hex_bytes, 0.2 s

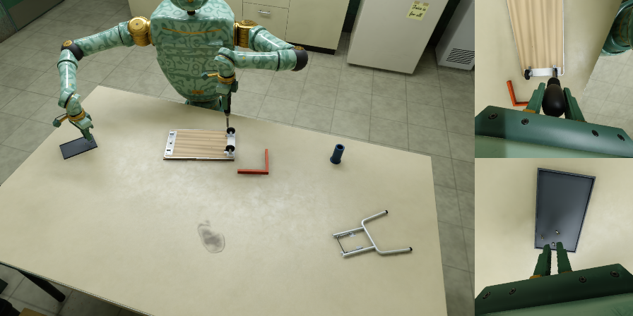R -672 1052 1023, 0 100 0, -79 0 62, 12. L -40 880 1054, 0 100 1, 30 -1 95, 34. Base. Camera 1854, 0 76 65, 100 -1 0

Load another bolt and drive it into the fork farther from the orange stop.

7FA7F984E7FF7FF81CE3E7F87FB85E800800800C79800800800
